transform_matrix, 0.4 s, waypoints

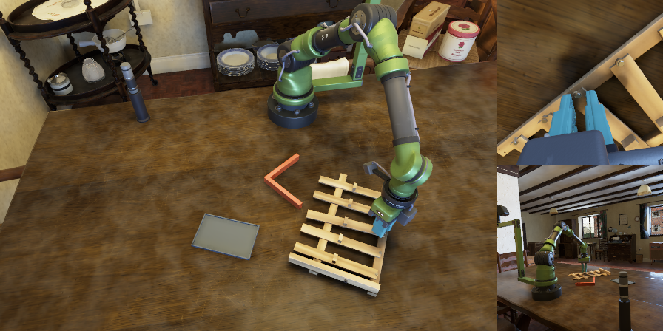R 495 107 789, 0 0 -100, 49 -87 0, 15. Camera 884 -242 1508, -66 6 -74, 14 99 -4
matrix: 0.874 0.486 -0.005 0.495 0.486 -0.874 0.003 0.107 -0.003 -0.005 -1.000 0.789; gripper: 0.015

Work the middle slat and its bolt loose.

matrix: 0.874 0.486 0.001 0.495 0.486 -0.874 -0.004 0.107 -0.001 0.004 -1.000 0.789; gripper: 0.000
